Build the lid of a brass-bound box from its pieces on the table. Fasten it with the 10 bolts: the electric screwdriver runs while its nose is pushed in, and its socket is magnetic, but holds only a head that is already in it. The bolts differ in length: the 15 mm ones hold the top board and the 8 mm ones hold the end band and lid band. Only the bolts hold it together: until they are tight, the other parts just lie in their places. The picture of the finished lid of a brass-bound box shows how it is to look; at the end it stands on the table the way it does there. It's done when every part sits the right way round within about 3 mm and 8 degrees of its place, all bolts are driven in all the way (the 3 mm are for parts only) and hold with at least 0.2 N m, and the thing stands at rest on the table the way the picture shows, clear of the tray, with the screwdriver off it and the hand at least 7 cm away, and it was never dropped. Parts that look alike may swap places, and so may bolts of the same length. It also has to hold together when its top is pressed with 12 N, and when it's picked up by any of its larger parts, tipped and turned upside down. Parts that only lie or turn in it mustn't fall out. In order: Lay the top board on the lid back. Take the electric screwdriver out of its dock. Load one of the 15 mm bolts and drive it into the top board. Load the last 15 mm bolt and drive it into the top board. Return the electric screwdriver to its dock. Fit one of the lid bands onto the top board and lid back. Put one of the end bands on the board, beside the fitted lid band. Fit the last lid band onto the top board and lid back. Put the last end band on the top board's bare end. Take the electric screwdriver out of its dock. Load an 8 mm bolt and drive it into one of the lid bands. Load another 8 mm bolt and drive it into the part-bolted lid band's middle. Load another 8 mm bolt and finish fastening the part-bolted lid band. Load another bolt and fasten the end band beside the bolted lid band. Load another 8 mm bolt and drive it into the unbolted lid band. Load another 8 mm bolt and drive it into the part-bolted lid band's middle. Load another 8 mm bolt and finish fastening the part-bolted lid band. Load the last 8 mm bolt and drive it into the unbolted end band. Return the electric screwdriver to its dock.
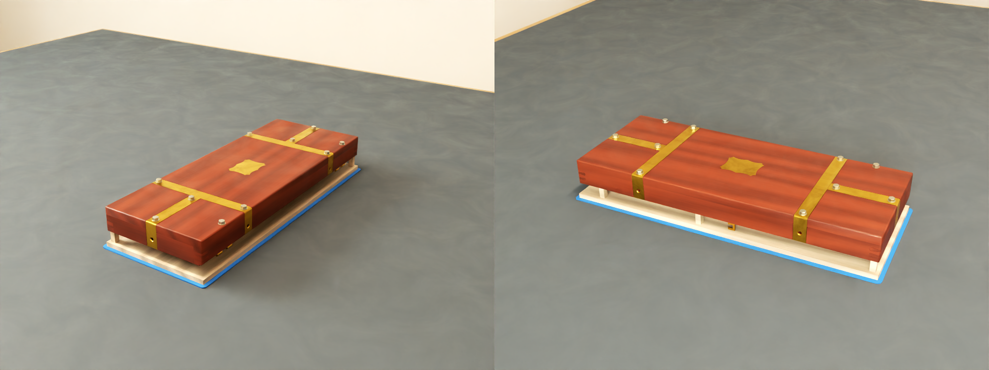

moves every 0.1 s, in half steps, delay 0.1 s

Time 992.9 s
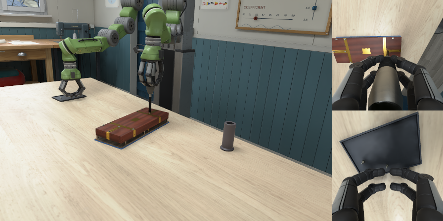C519 R386597587503600497585499553008t518488630i518512630m482512630r482488630e420527658 L490559516498600500555502583011t519513645i518486645m482488644r482512644e504514591

L500506503i508526486m508522489r508476487
L499506502i508526486m508522489r508476487
L499506502i508526486m508522489r508476487
L500508503i508526486m508522489r508476487
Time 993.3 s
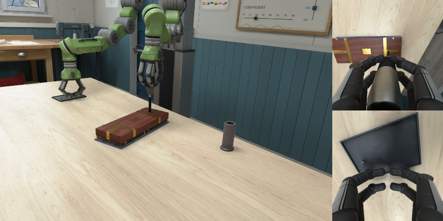C519 R386597587503600497585499553008t518488630i518512630m482512630r482488630e420527658 L490560516498600499555502583011t519513645i518486645m482488644r482512644e504514590

Li508526486m508522489r508476487
L503506505i508526486m508522489r508476487
L502506507i508526486m508522489r508476487
Li508526486m508522489r508476487
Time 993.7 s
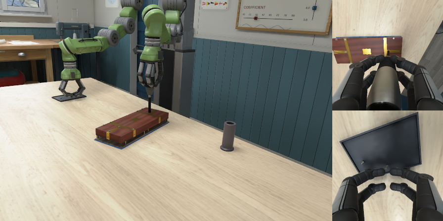C519 R386597587503600497585499553008t518488630i518512630m482512630r482488630e420527658 L490560516497600499555502583011t519513645i518486645m482488644r482512644e504514590

L500508506i508526486m508522489r508476487
Li508526486m508522489r508476487
L499508504i508526486m508522489r508476487
Li508526486m508522489r508476487
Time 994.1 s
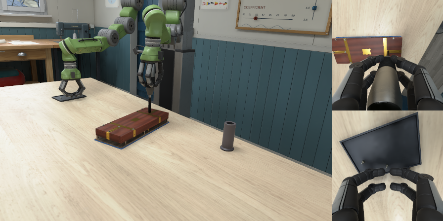C519 R386597587503600497585499553008t518488630i518512630m482512630r482488630e420527658 L490560516497600499555502583011t519513645i518486645m482488644r482512644e504515591

L500508503i508526486m508522489r508476487
Li508526486m508522489r508476487
L502508504i508526486m508522489r508476487
L503508505i508526486m508522489r508476487
